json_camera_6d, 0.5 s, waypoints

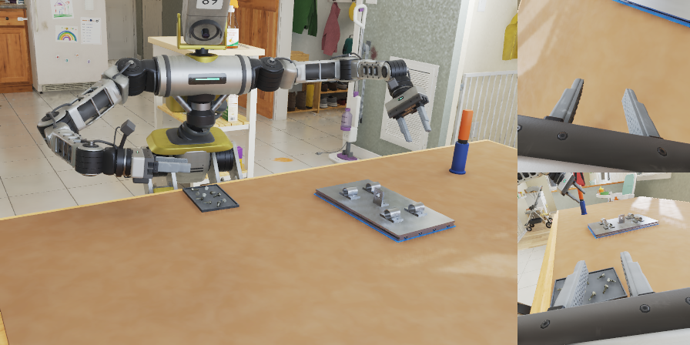R -175 -17 1264, 96 6 28, 26 22 -94, 44. L 447 -112 1531, 22 90 -37, -66 41 63, 52. Base. Camera 1285, 4 -94 -34
{"right": {"position": [-0.175, -0.017, 1.264], "rotation": [0.113, -0.974, -0.198, 0.258, 0.221, -0.941], "gripper": 0.044}, "left": {"position": [0.447, -0.112, 1.531], "rotation": [-0.721, -0.101, -0.685, -0.657, 0.414, 0.630], "gripper": 0.052}, "base": [0.000, 0.000, 0.000]}

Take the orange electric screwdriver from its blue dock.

{"right": {"position": [-0.174, -0.016, 1.264], "rotation": [0.114, -0.973, -0.199, 0.258, 0.222, -0.940], "gripper": 0.044}, "left": {"position": [0.516, -0.135, 1.587], "rotation": [-0.287, -0.447, -0.847, -0.922, 0.370, 0.117], "gripper": 0.052}, "base": [0.000, 0.000, 0.000]}
